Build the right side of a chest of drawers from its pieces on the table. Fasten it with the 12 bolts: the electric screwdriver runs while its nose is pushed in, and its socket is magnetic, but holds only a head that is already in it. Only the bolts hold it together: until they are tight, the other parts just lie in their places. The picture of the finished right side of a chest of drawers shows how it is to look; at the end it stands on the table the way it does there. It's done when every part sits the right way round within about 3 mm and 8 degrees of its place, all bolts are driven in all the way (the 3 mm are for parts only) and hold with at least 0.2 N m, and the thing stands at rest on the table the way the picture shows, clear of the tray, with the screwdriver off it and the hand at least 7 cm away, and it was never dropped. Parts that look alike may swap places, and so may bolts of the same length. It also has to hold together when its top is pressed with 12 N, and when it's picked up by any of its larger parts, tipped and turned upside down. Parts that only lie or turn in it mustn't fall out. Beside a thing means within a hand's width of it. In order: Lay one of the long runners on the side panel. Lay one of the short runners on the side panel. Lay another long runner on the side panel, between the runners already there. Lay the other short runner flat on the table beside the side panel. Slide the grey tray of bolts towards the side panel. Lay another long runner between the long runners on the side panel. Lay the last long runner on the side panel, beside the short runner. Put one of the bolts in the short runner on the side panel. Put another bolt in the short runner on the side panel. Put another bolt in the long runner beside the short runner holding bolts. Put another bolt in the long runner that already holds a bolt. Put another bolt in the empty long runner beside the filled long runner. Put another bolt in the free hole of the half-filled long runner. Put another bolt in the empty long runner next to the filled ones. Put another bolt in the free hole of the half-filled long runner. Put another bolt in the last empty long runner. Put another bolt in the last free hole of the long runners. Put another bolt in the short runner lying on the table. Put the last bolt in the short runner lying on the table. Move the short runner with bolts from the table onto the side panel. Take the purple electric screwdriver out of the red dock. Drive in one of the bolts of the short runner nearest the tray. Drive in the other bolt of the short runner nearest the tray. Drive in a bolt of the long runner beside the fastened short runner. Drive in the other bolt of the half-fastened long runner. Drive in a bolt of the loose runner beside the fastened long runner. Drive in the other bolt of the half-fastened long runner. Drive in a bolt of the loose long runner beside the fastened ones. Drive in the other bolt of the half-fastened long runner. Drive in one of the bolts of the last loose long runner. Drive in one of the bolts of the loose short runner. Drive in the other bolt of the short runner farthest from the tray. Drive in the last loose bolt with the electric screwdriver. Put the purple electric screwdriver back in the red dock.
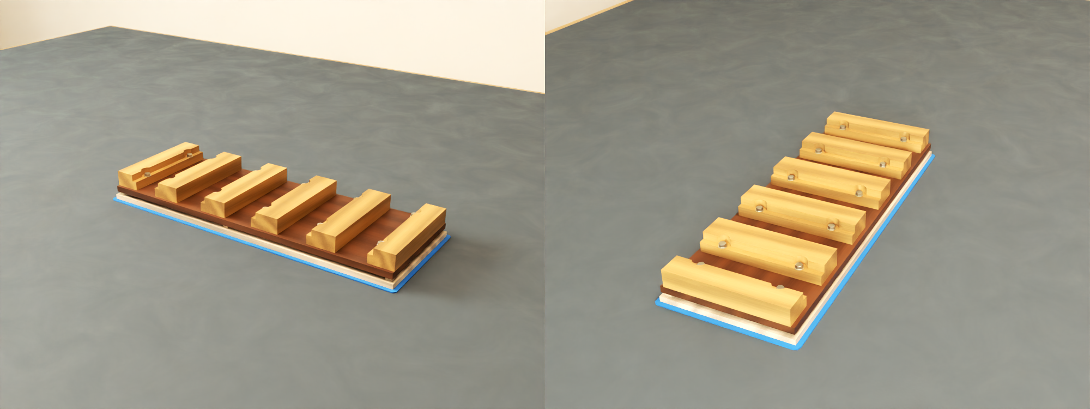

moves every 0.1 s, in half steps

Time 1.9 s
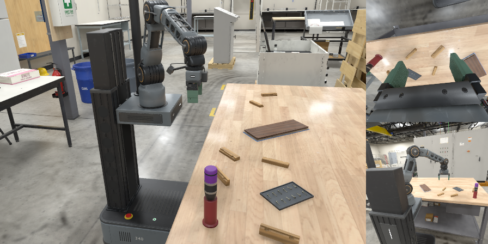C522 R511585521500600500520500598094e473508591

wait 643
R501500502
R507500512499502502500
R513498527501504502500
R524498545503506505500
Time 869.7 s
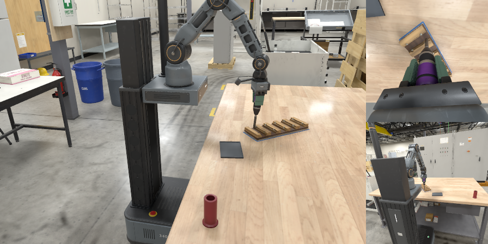C522 R589615584500600502498498600036e543496601

hold
hold
hold
hold
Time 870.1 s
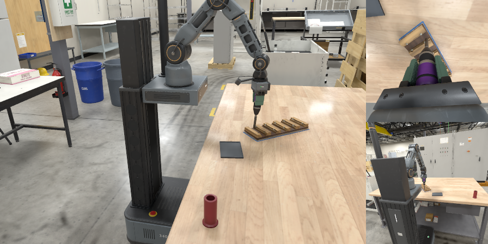C522 R589615584500600502498498600036e543496601

hold
hold
hold
hold
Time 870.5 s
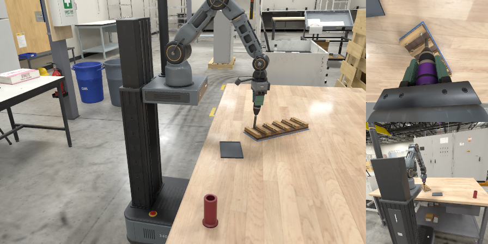C522 R589615584500600501498499600036e543496601

hold
hold
hold
hold
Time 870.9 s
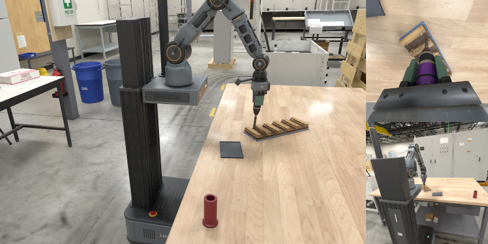C522 R589615584500600502498498600036e543496601

hold
hold
hold
hold
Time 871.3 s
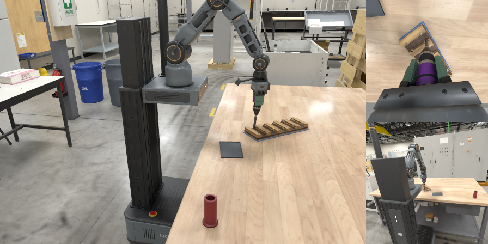C522 R589615584500600502498498600036e543496601

hold
hold
hold
hold
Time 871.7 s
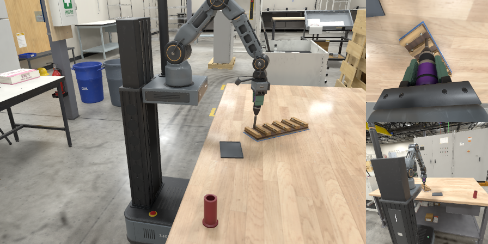C522 R589615584500600501498499600036e543496601

hold
hold
hold
hold
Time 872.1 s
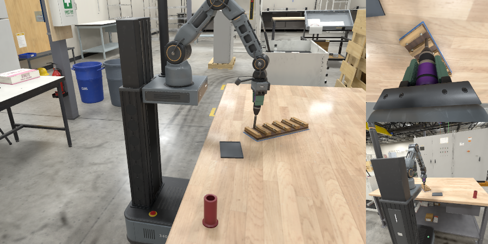C522 R589614584500600502498498600036e543496601

hold
hold
hold
hold
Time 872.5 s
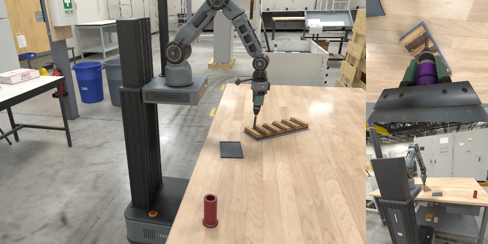C522 R589615584500600501498499600036e543496601

hold
hold
hold
R501504498
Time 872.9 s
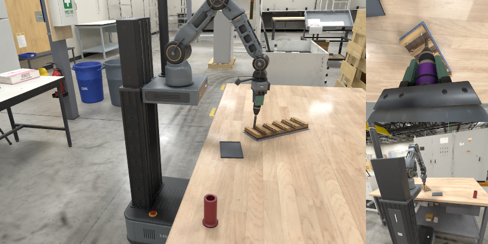C522 R589615584500600501498499600036e543496601

R498502499
R498500499
R498498499
R498496499
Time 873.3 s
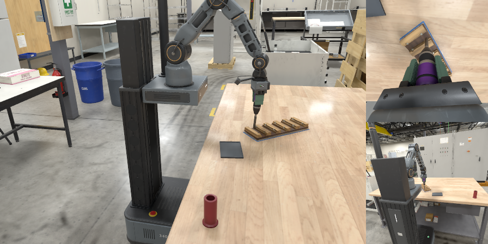C522 R589614584500600501498499600036e542495601

R498496501
R499492502
R500486500
R500484500
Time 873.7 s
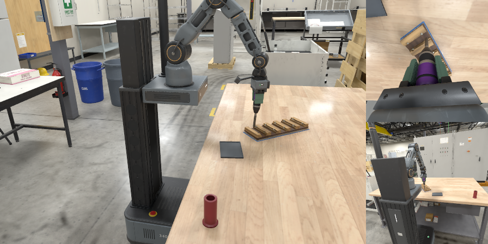C522 R589612584500600500498500600036e541494602

R500484500
R500484500
R500486500
R498490499
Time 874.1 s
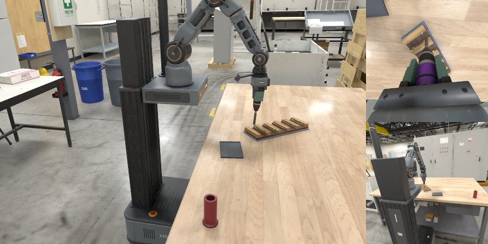C522 R589609584500600500498500600036e540493602

R498492499
hold
R500496500
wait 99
R499498502
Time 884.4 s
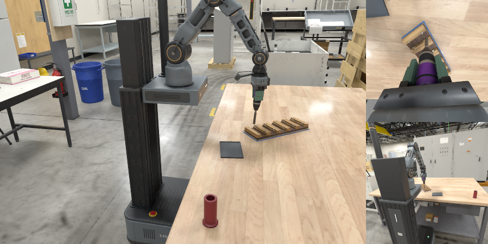C522 R589609584500600500498500600036e539492602

R501498504501500498500
R502498507500500494500
R503498509500500494500
R503498509500500494500
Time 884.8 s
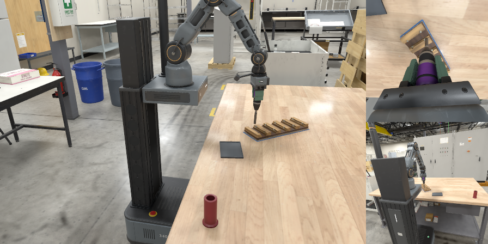C522 R589609586503600500498500600036e538492603

R503498509
hold
R499498502501500498500
R500498500
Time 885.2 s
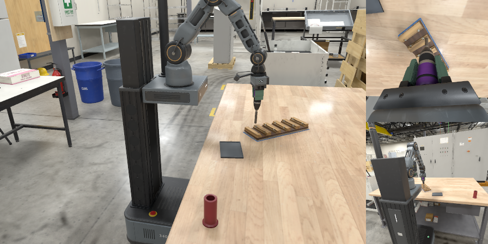C522 R590609587505600500498500600036e538492604

hold
hold
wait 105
R499500498
R499500496
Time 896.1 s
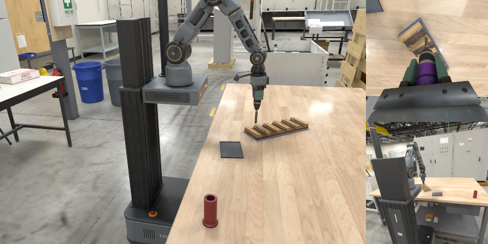C522 R590609587506600501498500600036e538492603

R500502492
R502504488
R502506486
R502506488
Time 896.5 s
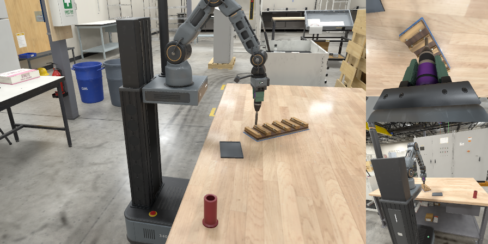C522 R590610585506600501498499600036e539493602

R500506492
R499504496
R501504498
R500504500
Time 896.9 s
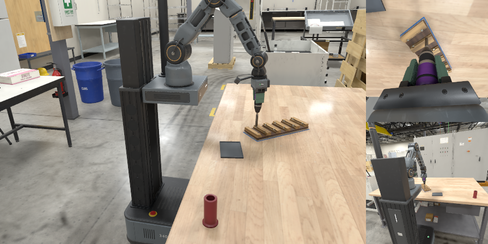C522 R590612583505600501498500600036e540494601

R499502502
hold
hold
R500500500
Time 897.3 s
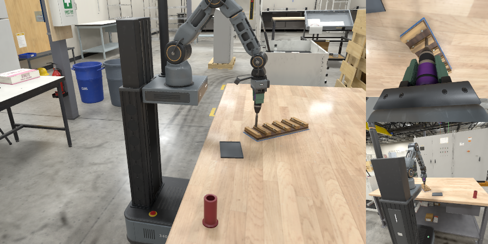C522 R590612584505600500498500600036e540494601

hold
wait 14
R502502501
R502504501
R502506501
